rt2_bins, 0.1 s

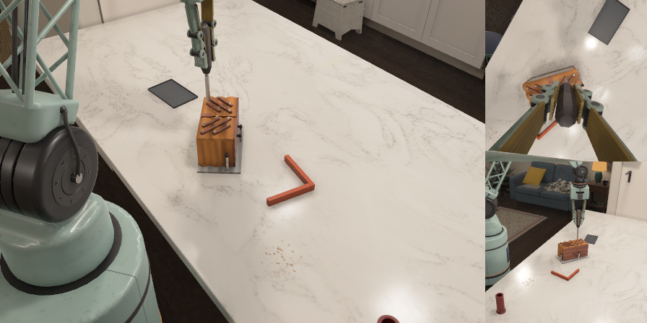R 630 -50 258, 3 -3 -100, 98 -20 3, 28. Base. Camera -384 -426 822, 73 20 -65, 26 -97 0

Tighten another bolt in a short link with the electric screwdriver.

0 128 128 128 129 128 155 255 128 128 128
